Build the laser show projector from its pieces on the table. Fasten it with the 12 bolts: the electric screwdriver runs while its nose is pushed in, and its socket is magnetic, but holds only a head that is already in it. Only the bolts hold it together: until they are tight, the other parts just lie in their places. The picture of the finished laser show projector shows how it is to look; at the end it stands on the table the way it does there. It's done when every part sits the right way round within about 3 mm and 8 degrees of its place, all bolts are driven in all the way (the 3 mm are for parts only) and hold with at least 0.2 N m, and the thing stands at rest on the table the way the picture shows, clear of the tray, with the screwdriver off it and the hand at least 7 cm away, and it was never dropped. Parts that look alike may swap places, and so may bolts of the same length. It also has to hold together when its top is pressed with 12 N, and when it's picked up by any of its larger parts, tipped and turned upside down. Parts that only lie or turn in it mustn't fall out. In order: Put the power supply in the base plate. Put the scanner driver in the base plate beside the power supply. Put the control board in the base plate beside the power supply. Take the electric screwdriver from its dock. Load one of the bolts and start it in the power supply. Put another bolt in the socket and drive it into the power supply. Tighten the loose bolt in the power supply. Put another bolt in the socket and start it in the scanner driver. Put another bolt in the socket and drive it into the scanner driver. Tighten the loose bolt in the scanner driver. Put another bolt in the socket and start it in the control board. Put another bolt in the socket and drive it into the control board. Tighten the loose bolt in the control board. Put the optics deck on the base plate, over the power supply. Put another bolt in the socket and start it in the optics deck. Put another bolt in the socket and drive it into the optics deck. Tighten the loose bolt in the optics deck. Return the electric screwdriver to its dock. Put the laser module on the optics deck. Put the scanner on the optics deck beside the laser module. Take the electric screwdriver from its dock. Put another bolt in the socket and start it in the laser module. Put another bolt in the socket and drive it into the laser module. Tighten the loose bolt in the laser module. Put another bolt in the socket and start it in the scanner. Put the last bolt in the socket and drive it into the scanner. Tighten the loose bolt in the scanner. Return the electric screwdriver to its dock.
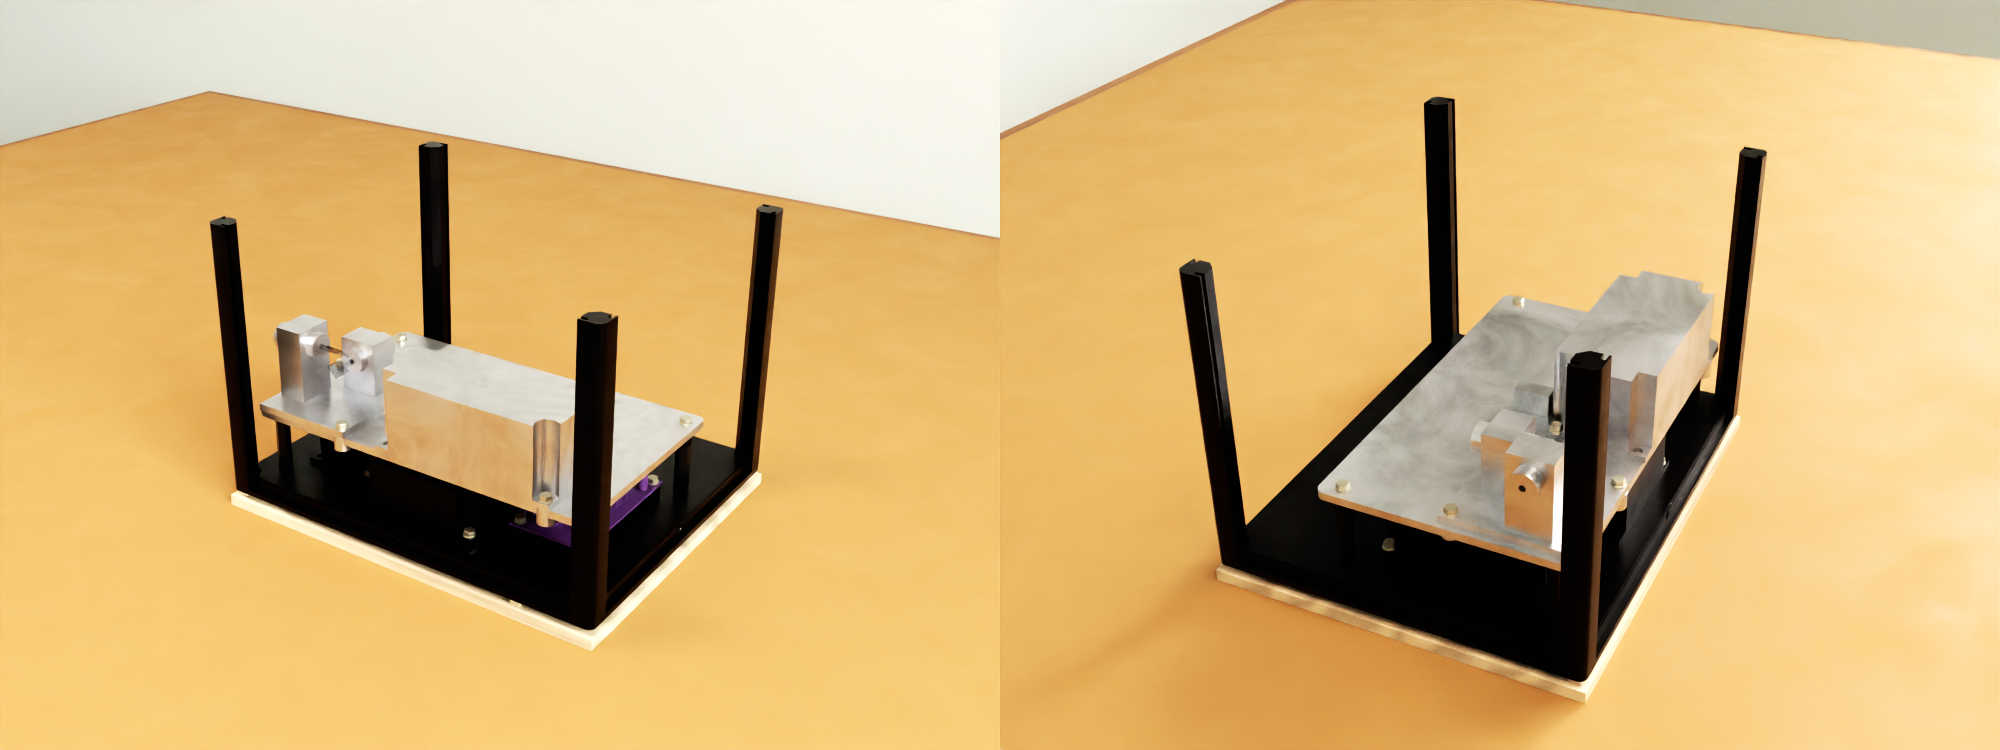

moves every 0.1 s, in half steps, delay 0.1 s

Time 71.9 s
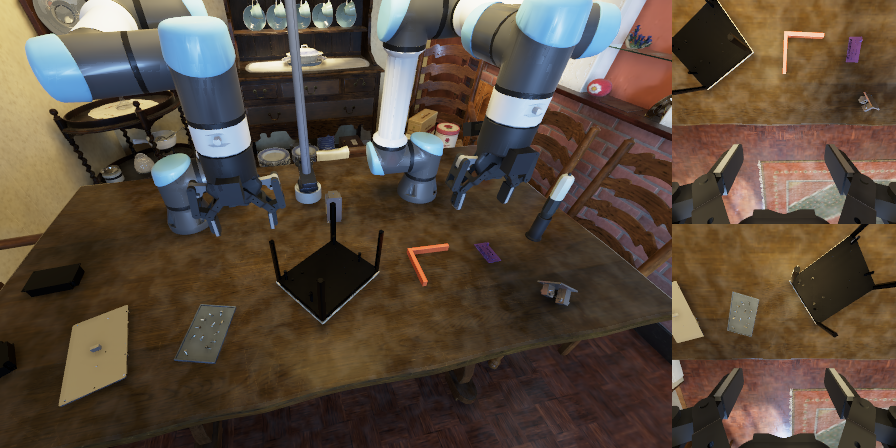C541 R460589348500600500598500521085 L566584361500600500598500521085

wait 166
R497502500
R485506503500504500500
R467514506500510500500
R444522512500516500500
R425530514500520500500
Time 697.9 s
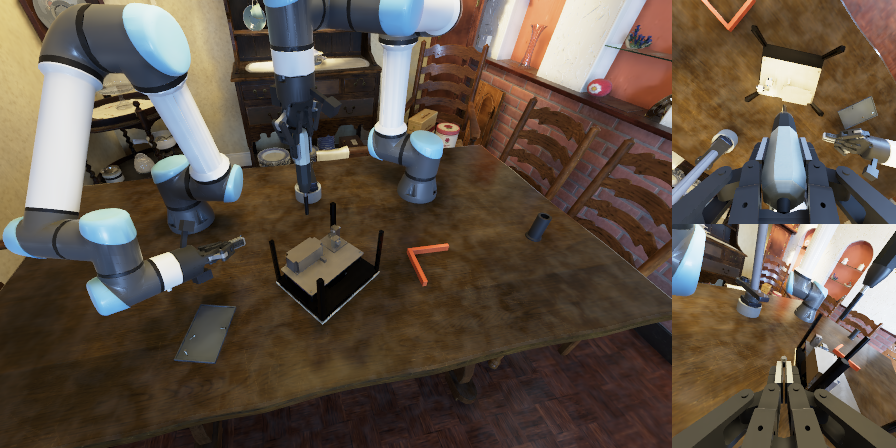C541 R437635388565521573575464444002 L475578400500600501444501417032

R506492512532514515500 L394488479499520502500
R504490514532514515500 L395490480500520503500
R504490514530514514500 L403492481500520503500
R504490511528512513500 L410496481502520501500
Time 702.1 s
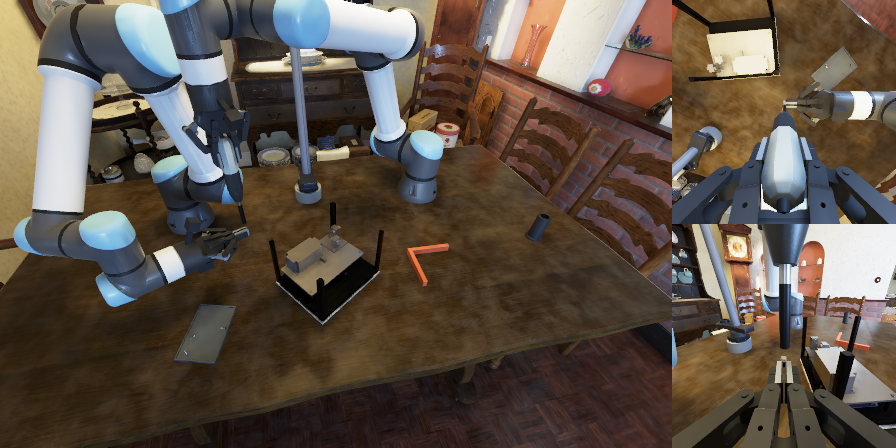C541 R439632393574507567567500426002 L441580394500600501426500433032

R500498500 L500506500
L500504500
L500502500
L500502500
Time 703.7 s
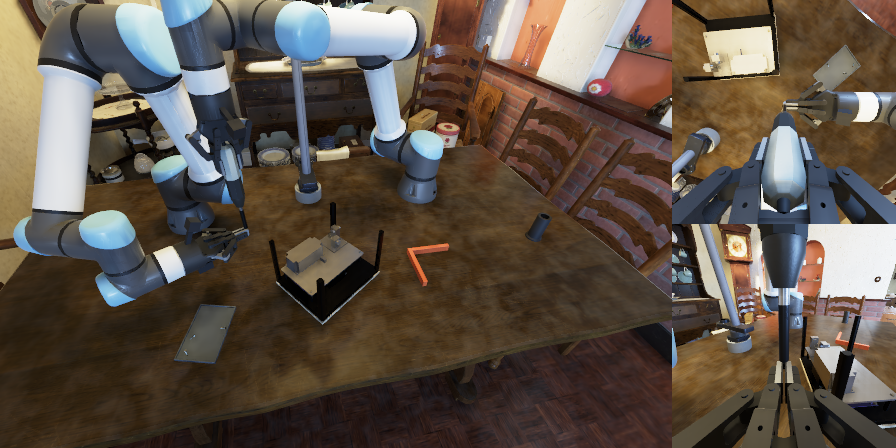C541 R439632393574508567567500426002 L441584394500600501426500433032

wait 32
R500500500502500501507
hold
hold
L500496500
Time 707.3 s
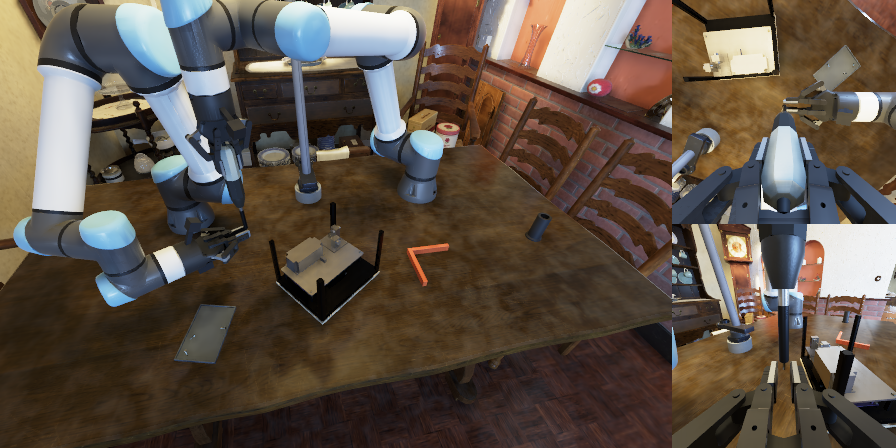C541 R439632393574508567567501426013 L441584394500600501426500433032

hold
R492500494 L502490501
R484500485498500499500 L503482500
R473504473496500502500 L516476500
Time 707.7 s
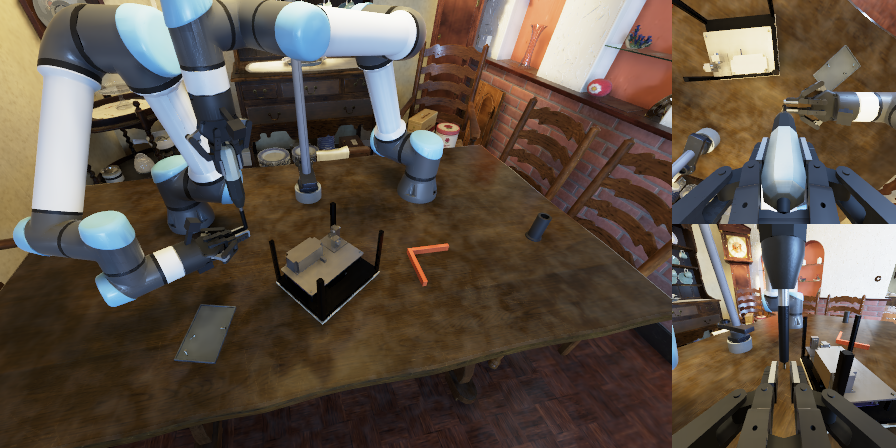C541 R438632392574508567567501426013 L442583394500600501426500433032

R463508460492500507497 L534480502
R464514456489500514500 L560494505500500503500
R471520453482500522500 L586510505
R477524456477500525500 L599518505
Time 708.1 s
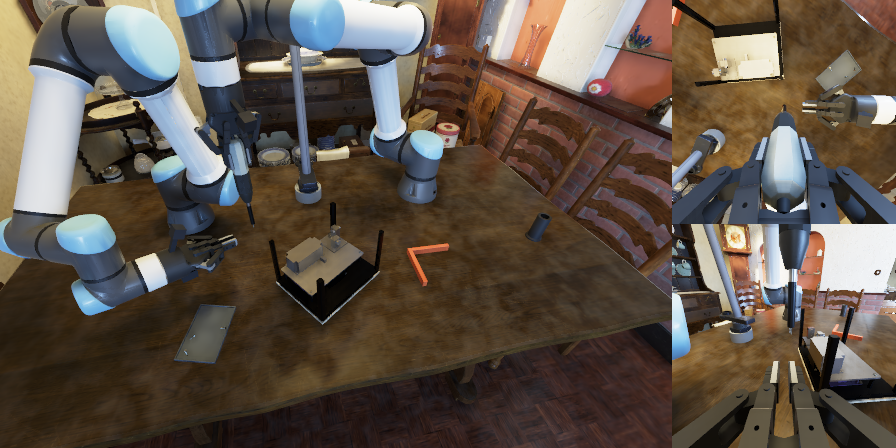C541 R431634383573517566567500426010 L451581395499600501426499433032

R479526455476500527500 L602520507500500500500
R483524458475500528500 L603520506
R483524458473500530500 L604524504500500503500
R483524461473500530500 L596526505
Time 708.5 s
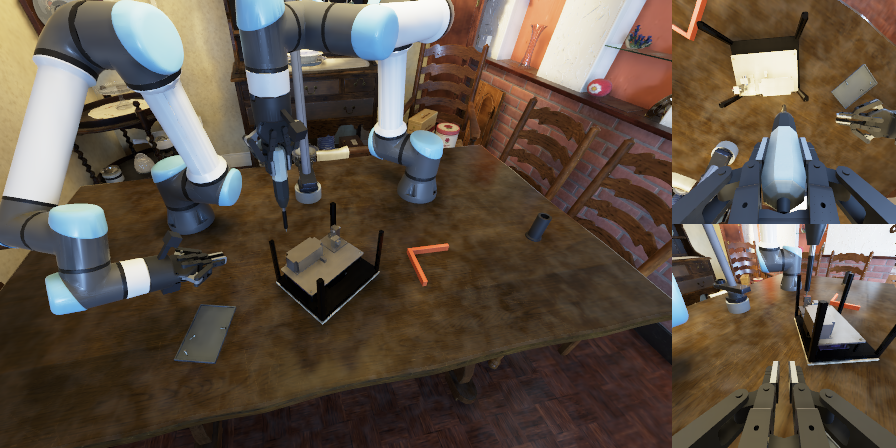C541 R426640374567543561567501426010 L474587396497600501426498433032

R481526459473502530500 L590526506
R481524457472502531500 L573532505
R483524458472500529500 L549536503500500500500
R483524458472500529500 L524534502
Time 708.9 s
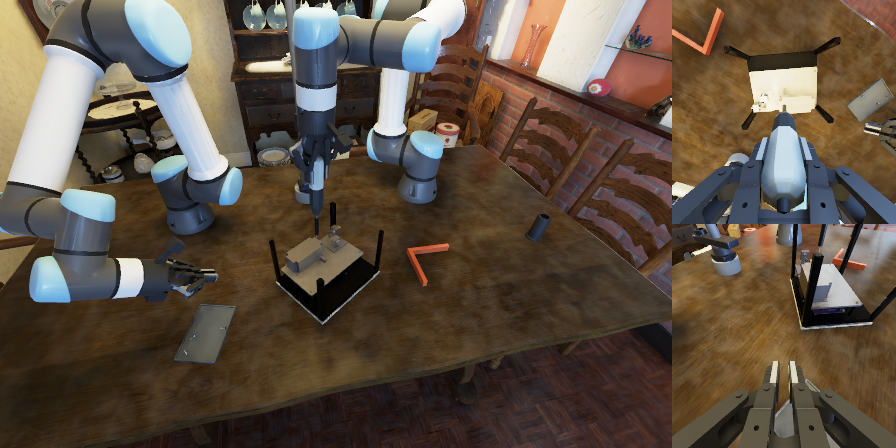C541 R422645365555566550567501425010 L491594397496600501426498433032

R481524457473502530500 L509524502
R481524457472502531500 L500514500
R480524458472500531500
R478524457473500530500 L500498500
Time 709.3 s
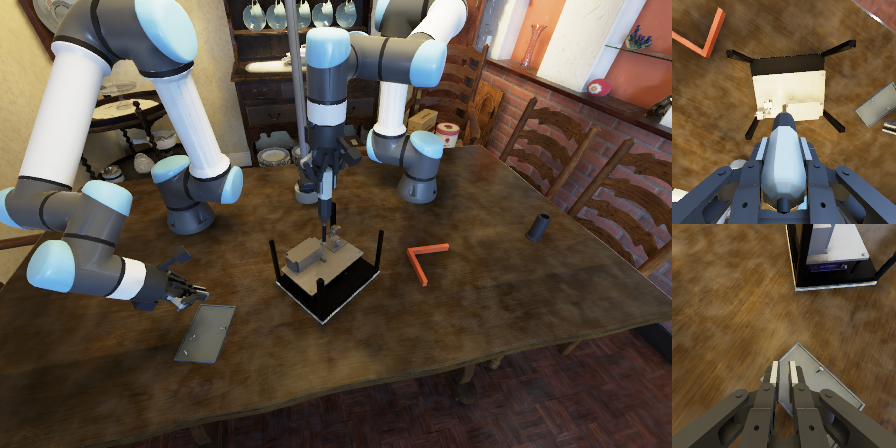C541 R418651355539585536566501425010 L493599397496600501426498433032

R481524457472500529500
R481524457472500529500
R481522457472500531500
R483522458473502530500
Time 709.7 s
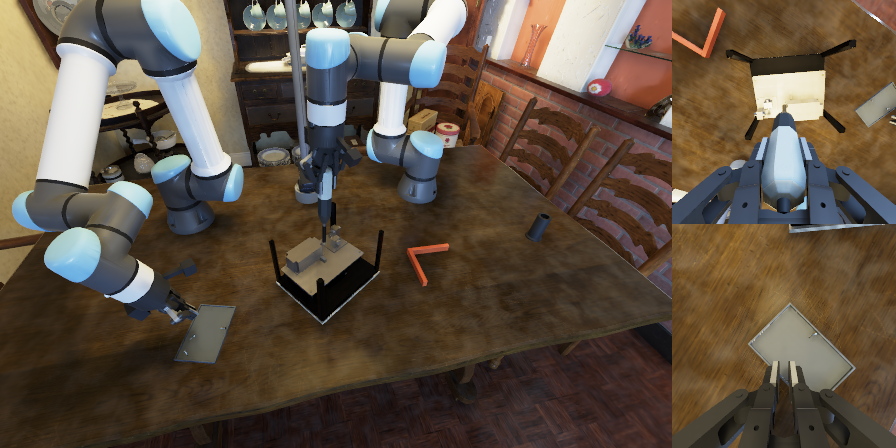C541 R413656346520596519566501425010 L493599397496600501426498433032

R483522461474500526500
R485518470480500522500
R491510480485500516500
R496504489491500508500 L500498500
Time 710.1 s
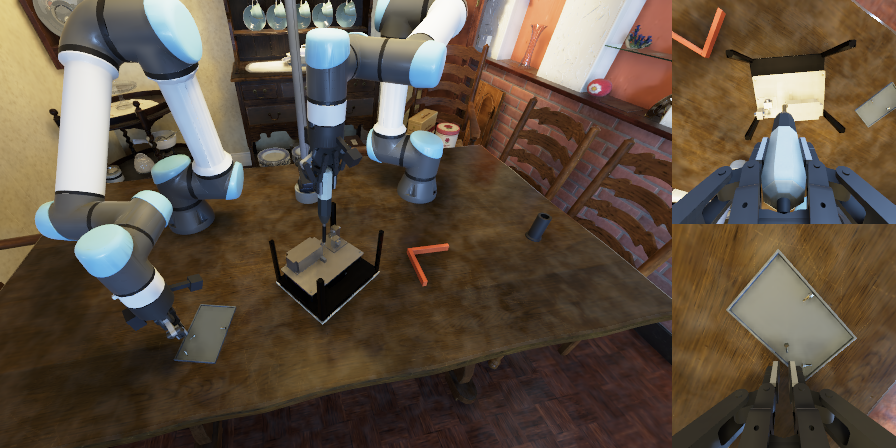C541 R410660338503600503566501425010 L493599397496600501426498433032

hold
R500502500499500502500
R500500500499500502500
R500500500
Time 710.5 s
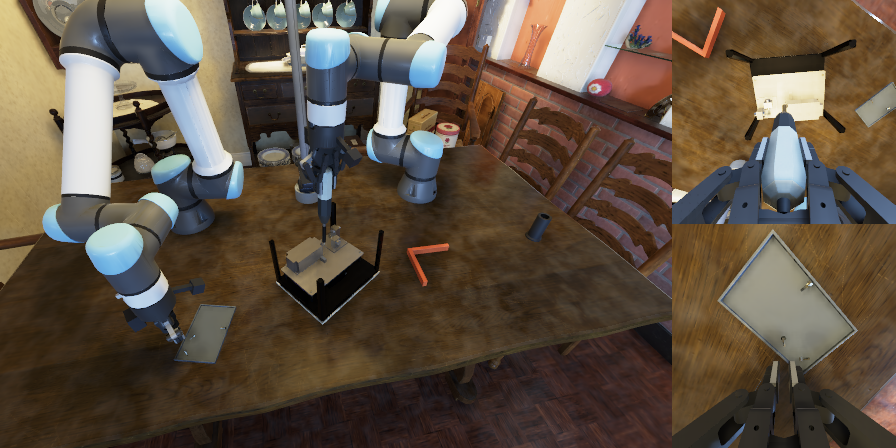C541 R409661337500600501566501425010 L493599397496600501426498433032

hold
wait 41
L500498500
R502504501499498504500 L498502499
R505508504497498510500 L500506497
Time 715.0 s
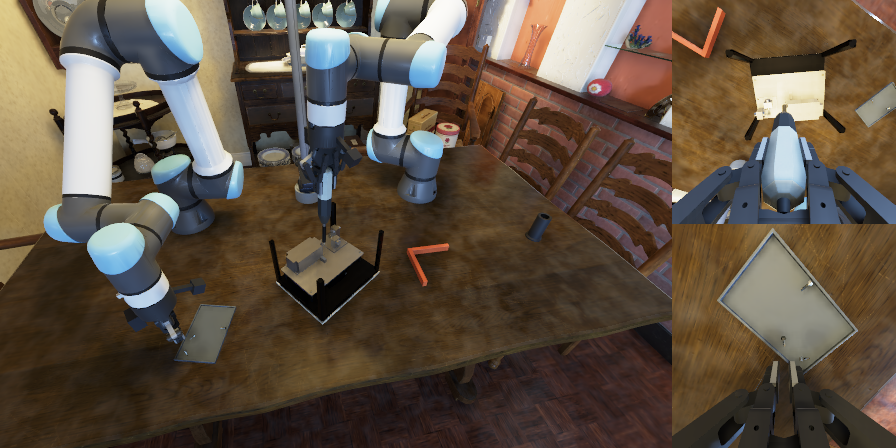C541 R409661337499600500566501425010 L493599397496600501426498433032

R508512506496496517500 L500510497
R511514506495496522500 L500512500
R509514508495496522500 L499514502
R508512506496496517500 L498514499
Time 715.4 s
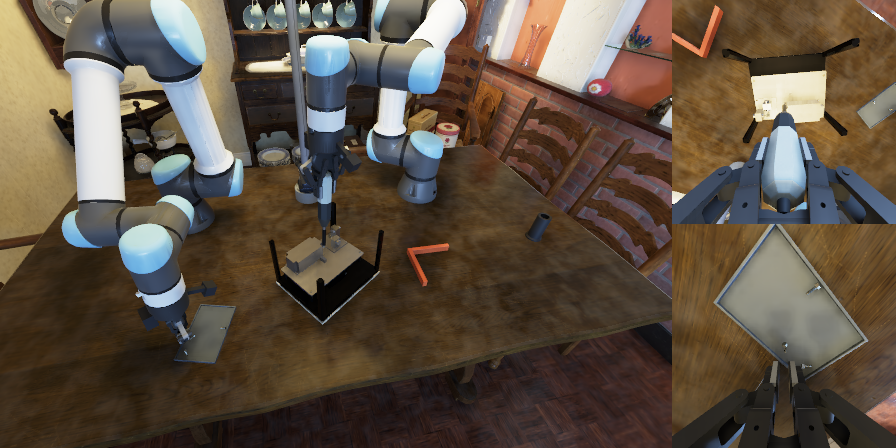C541 R411664339483598497568509427010 L493603397496600501426498433032

R505510504 L498512499
R503508503499500504500 L497512500
R502506501 L497512500
R500506500 L497510500
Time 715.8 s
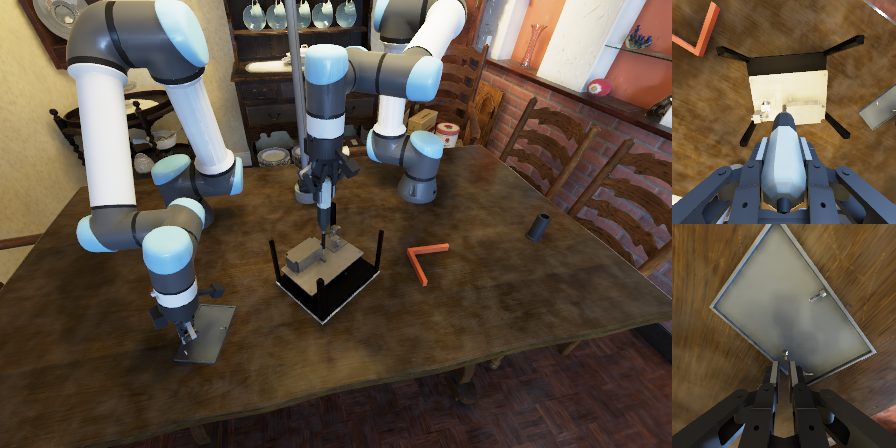C541 R412665339480598496568511427010 L492606397496600501426498433032

R500506500 L499506502
R500506500 L500504500
R501506498 L500504500
L500504500
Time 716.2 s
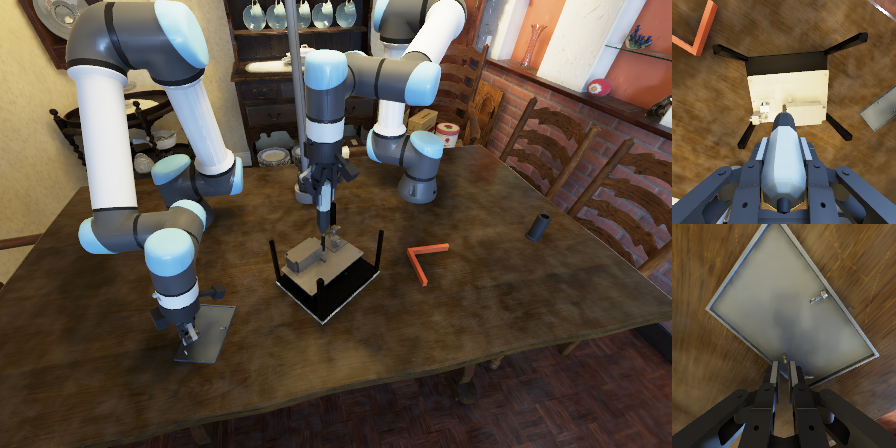C541 R412667339480598496568511427010 L492608397496600501426498433032

L500504500
L500502500
L500500500
hold
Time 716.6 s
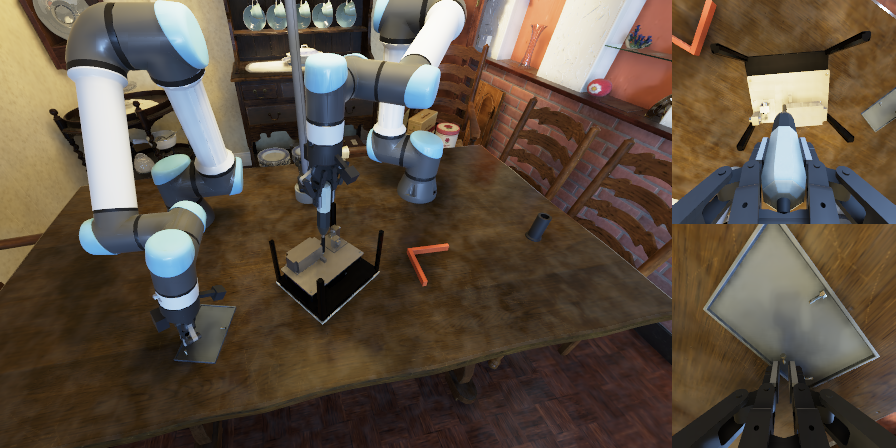C541 R412667339480598496568511427010 L492609397496600501426498433032

R499500502500500500503
R499500502500500500503
R500500500500500500494
hold
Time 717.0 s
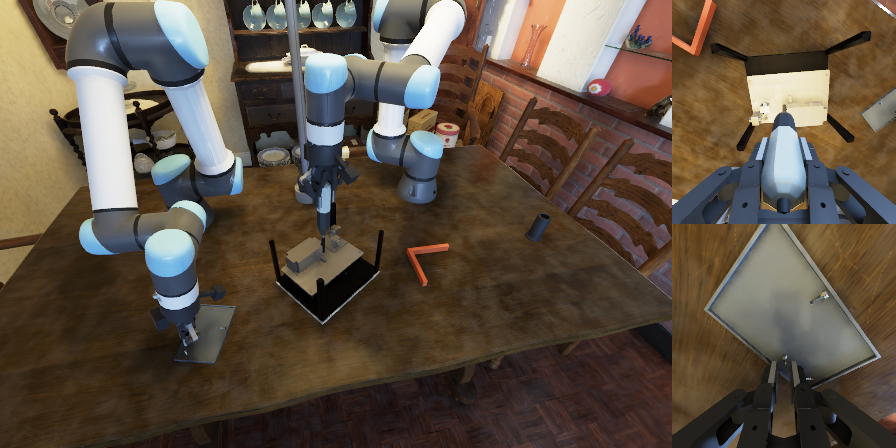C541 R412667339480598496568511427010 L492609397496600501426498433032

hold
hold
hold
R503500500
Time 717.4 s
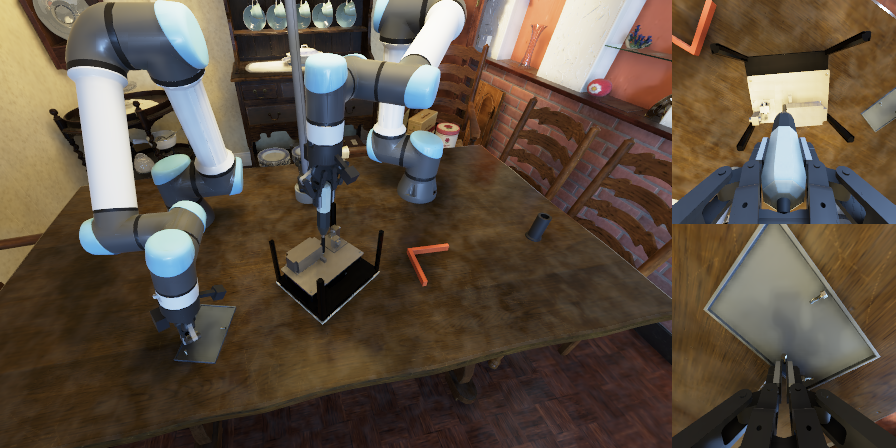C541 R412667339480598496568511427005 L492609397496600501426498433032

R506500499
R509500502
R509500502
R510500500
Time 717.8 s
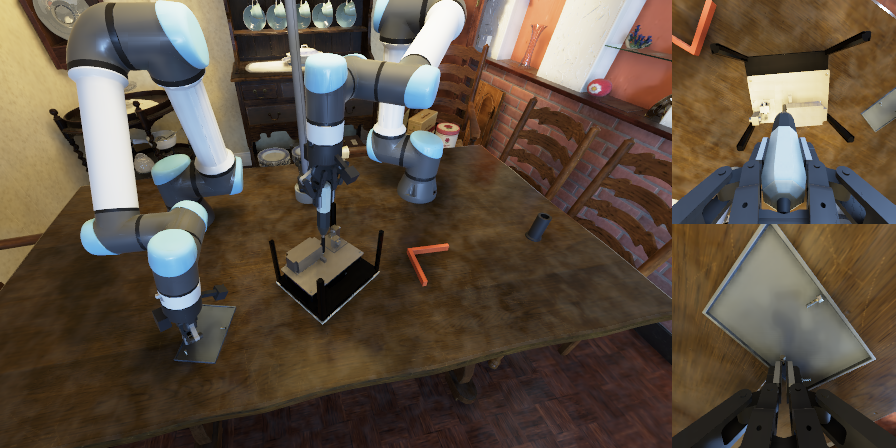C541 R414667339480598496568511427005 L492609397496600501426498433032

R509500502501498496500
R504502501503498487500
R500504500503500480500
R498502499503500477500
